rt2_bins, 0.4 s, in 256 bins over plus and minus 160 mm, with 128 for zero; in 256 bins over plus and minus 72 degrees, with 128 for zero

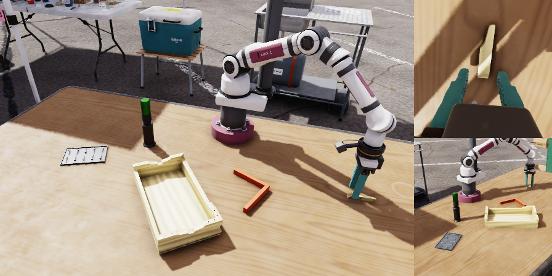R 237 438 31, 0 0 -100, 100 8 0, 38. Camera 1044 201 688, -79 -23 -56, -29 96 2

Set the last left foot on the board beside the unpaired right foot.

0 129 128 117 128 128 128 133
